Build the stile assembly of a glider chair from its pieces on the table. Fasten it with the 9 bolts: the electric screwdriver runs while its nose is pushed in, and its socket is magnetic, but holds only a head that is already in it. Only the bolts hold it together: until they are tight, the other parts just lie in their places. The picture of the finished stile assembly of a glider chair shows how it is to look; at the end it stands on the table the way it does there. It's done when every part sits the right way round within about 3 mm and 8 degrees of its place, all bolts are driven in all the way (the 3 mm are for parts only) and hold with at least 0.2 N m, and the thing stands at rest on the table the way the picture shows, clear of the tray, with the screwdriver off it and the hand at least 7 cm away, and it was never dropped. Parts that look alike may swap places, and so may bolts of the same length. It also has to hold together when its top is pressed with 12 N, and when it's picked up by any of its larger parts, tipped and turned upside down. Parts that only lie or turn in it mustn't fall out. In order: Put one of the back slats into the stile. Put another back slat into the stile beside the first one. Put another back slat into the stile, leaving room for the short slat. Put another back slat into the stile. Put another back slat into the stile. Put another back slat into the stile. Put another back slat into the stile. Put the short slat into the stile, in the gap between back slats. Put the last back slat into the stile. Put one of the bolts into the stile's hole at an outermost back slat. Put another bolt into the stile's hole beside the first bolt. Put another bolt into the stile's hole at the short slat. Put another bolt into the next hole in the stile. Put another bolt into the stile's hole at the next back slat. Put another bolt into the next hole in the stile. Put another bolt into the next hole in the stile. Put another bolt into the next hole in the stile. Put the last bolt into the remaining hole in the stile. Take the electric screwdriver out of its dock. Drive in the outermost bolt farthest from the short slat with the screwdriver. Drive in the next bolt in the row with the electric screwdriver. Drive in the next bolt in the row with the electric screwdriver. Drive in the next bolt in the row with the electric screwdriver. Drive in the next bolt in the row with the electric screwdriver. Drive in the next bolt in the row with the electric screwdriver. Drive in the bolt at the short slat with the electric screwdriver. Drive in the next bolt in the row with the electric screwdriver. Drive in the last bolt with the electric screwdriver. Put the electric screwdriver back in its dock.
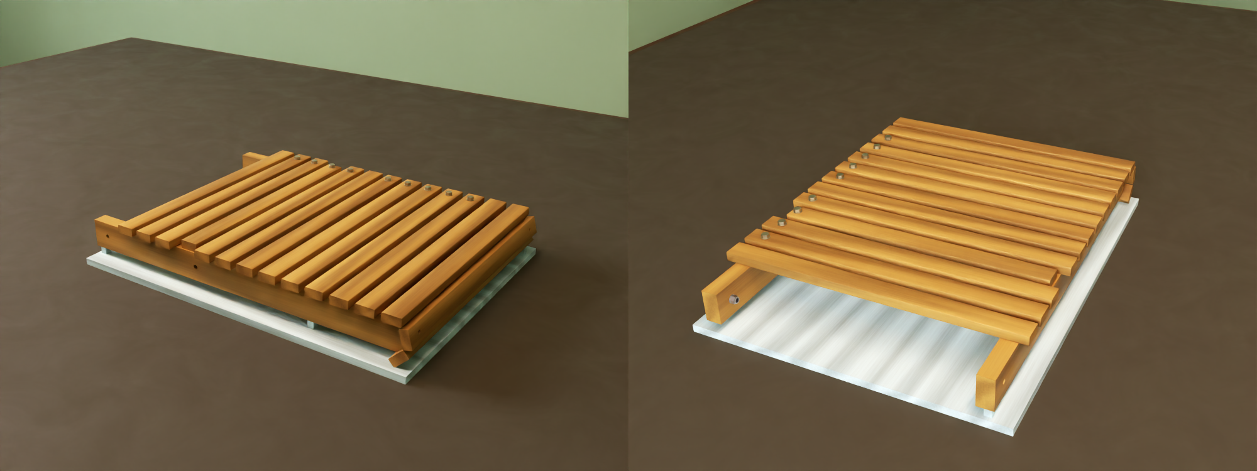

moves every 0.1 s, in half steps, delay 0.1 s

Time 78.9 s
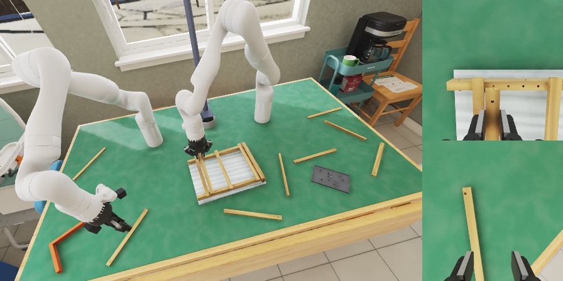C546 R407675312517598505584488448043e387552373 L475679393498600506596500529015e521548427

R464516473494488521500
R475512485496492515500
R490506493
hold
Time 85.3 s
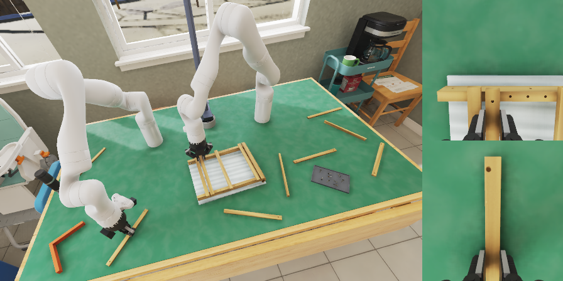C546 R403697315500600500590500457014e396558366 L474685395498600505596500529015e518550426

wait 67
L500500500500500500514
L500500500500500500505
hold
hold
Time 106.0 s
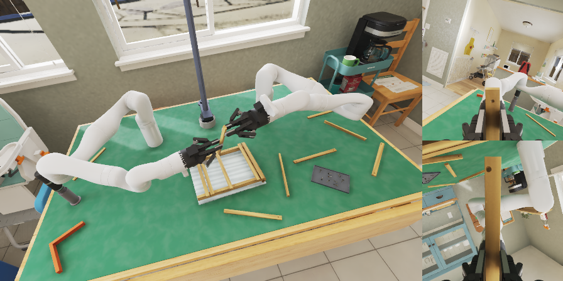C546 R499642377589500546457467584014e350635352 L507622374411498454457467584015e652646424

hold
hold
hold
hold
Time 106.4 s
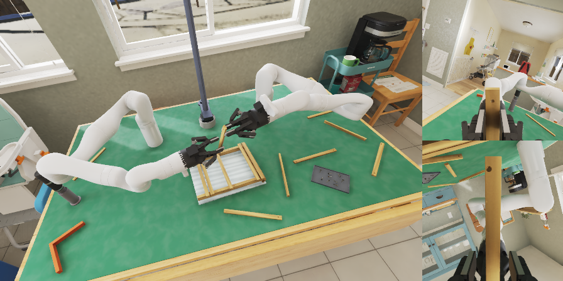C546 R499642377589500546457467584038e350635352 L507622374411498454457467584015e652646424

R496500499
R491500495 L502500501
R482500491 L503502503
R470502487 L507504504499500498500
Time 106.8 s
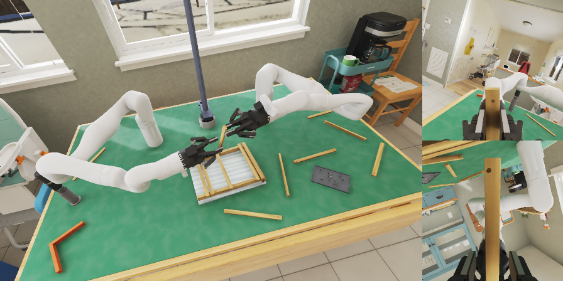C546 R497642377589500546457467584038e349635352 L508622374411498454457467584015e652646424

R458504488498500501500 L507508506496502493500
R444506492493500504500 L504514509492502483500
R432510499488498507500 L496524513489504474500
R420514504483498510500 L487534515484506462500
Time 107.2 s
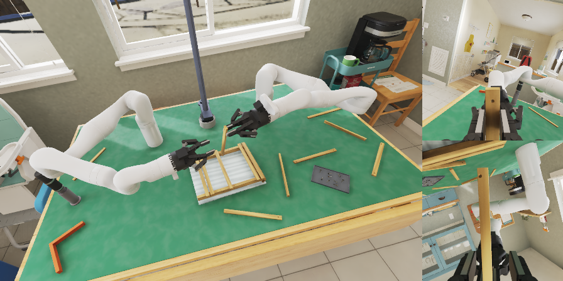C546 R487643375589504545458469585038e342632357 L508624376411504455456474586015e654640426

R412516510480498513500 L481544515478508452500e488346490
R405518521475496514500 L472550517474514445500
R405518527473496515500 L470554518473518440500
R407518528473496515500 L470552518475520441500e414288494
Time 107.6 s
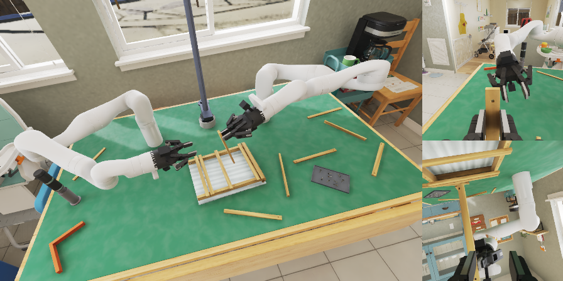C546 R469647378587518545459480589038e329620369 L504633379413527459459504591015e652610425

R411516529475494516500 L472548517477522443500
R415516528477492516500 L475546516479524448500
R420516525477492514500 L475546516483526451500
R427518523480494513500 L478542512483526456500
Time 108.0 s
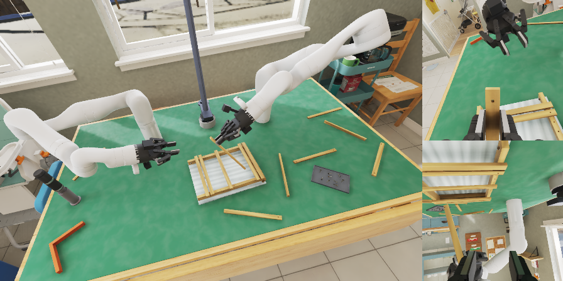C546 R450650383583536543457491590038e318607385 L498644382423554466481532593015e631568425

R431518522482494513500 L480538513486526461500
R436516521482494512500 L484536514488526463500
R438514520483494510500 L484534514490526464500e342418544
R443516519485492510500 L484530512491526466500
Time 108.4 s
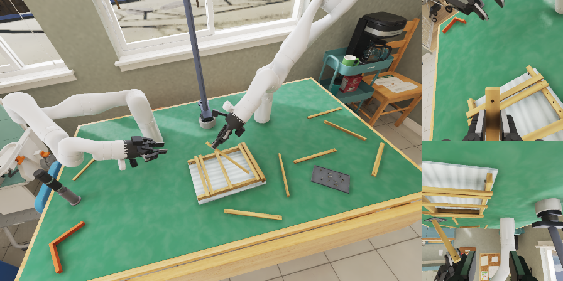C546 R436654388578548540455500589038e312598399 L494652385434570473510543590015e598542432

R446514516487492511500 L486532513493526467500
R446514516487494511504 L486530513494526469500e390474523
R444514515485494510500 L486530513494526469500
R443514517485494510500 L484532512496528470500
